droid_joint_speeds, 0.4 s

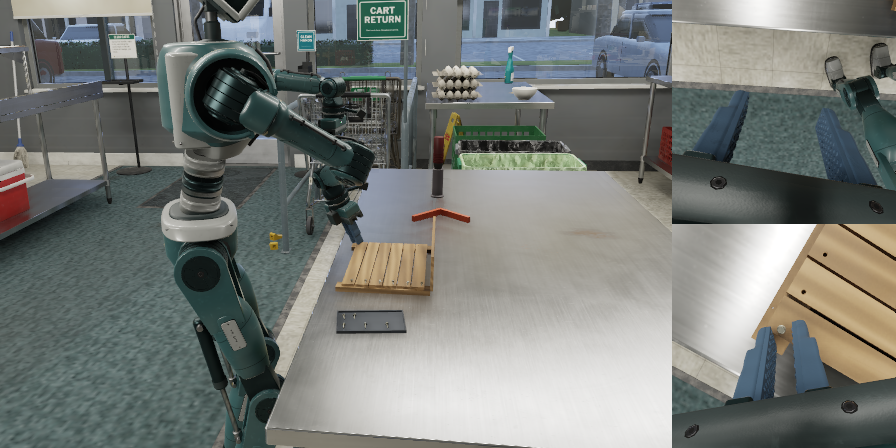R joints 58 -7 -107 78 35 -73 79, 386 123 35, 40 6 -92, 36 -93 9, 15. L joints 72 76 -80 119 83 -85 13, 373 336 230, 0 0 -100, -50 -86 1, 56. Torso joints 475. Base. Camera -9 -1483 631, 19 93 -32, 98 -21 -2

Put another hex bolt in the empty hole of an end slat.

[0.02, 0.01, 0.02, 0.03, 0.02, -0.03, -0.01, 0.88, 0.00, 0.00, 0.00, 0.00, 0.00, 0.00, 0.00, 0.49, 0.000, 0.000, 0.000, 0.000]
